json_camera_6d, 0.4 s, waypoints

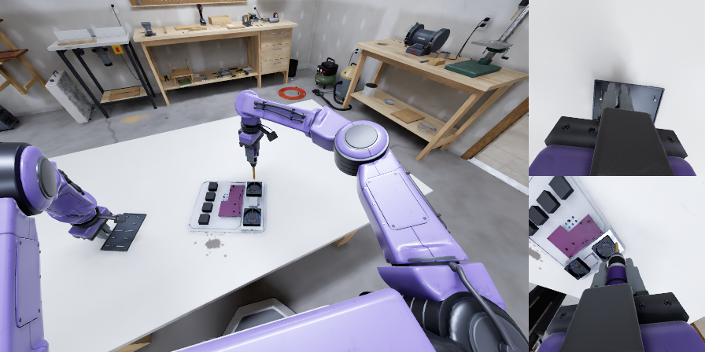R -44 -79 694, 0 66 75, 44 -68 59, 32. L -571 207 629, -27 62 74, 10 -75 66, 9. Base. Camera 653, 0 -66 -75
{"right": {"position": [-0.044, -0.079, 0.694], "rotation": [-0.899, -0.331, 0.287, 0.438, -0.678, 0.590], "gripper": 0.032}, "left": {"position": [-0.571, 0.207, 0.629], "rotation": [-0.959, -0.246, -0.140, 0.096, -0.749, 0.656], "gripper": 0.009}, "base": [0.000, 0.000, 0.000]}

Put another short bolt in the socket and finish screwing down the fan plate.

{"right": {"position": [-0.042, -0.068, 0.704], "rotation": [-0.899, -0.330, 0.289, 0.439, -0.678, 0.590], "gripper": 0.000}, "left": {"position": [-0.571, 0.207, 0.629], "rotation": [-0.959, -0.246, -0.141, 0.096, -0.749, 0.655], "gripper": 0.009}, "base": [0.000, 0.000, -0.001]}
